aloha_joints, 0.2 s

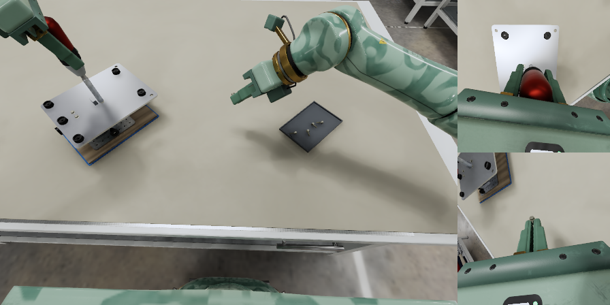R joints 82 33 -69 103 -117 71 2, 546 -9 107, 14 65 -74, 70 -60 -39, 3. L joints 98 61 -66 99 132 -114 21, 556 313 198, 16 -23 -96, -81 -58 0, 36. Torso joints 199. Base. Camera 198 2 455, 51 1 -86, 3 -100 0
[1.717, 1.065, -1.153, 1.725, 2.305, -1.987, 0.366, 0.33, 1.425, 0.581, -1.213, 1.798, -2.036, 1.237, 0.028, 0.02, 0.199, 0.000, 0.000, 0.000]

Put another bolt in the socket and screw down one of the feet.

[1.716, 1.065, -1.152, 1.725, 2.304, -1.985, 0.365, 0.00, 1.362, 0.508, -1.183, 1.819, -2.077, 1.077, -0.022, 0.00, 0.199, 0.000, 0.000, 0.000]
